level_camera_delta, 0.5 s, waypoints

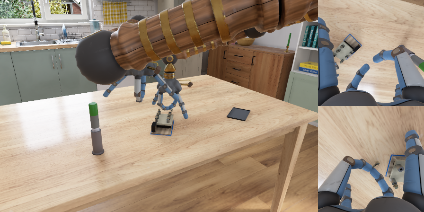R 54 494 1156, 0 100 0, -75 0 -66, 0, tips 0 -9 162, 126 0 173, 0 9 162, -125 0 173. L -73 336 889, 0 100 0, -9 0 -100, 21, tips 0 21 163, 144 0 160, 0 -20 163, -146 0 157. Base. Camera 524, 0 38 93, 100 0 0

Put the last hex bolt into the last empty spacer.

R500484499500500500500t500503498i494500503m500495496r502500501 L500500500500500500501t500499500i503500497m500500500r500500500 B500500500
